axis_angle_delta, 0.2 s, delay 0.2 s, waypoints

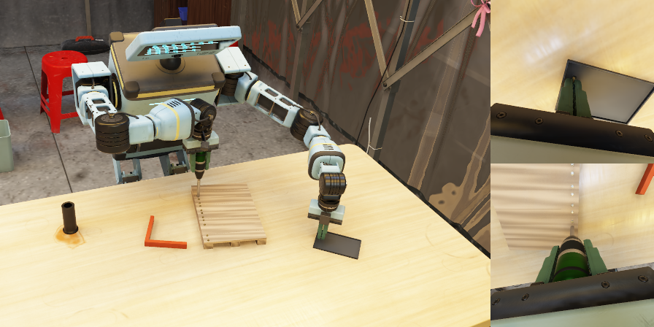R 327 39 155, 0 0 -100, 0 -100 0, 38. L 637 360 15, 0 0 -100, 64 77 0, 2. Base. Camera 1734 -542 1150, -74 40 -54, 42 90 9

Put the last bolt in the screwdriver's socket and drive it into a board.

right position: 0.0 0.0 -0.4; rotation: -0.26 0.62 0.74 0.4; gripper: 0.0
left position: -0.3 -1.1 1.6; rotation: -0.08 0.01 1.00 5.6; gripper: 0.0
base: 0.0 0.0 0.0
